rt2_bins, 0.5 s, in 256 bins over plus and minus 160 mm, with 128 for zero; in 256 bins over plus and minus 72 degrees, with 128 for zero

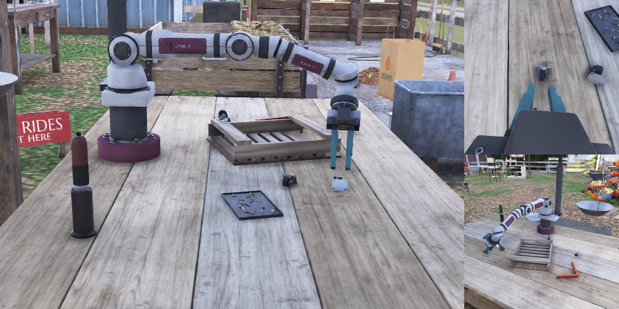R 546 -206 45, -11 -60 -80, -98 18 0, 23. Camera 271 -1607 475, 1 96 -28, 100 0 2

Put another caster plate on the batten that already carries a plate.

0 127 116 113 128 128 128 181
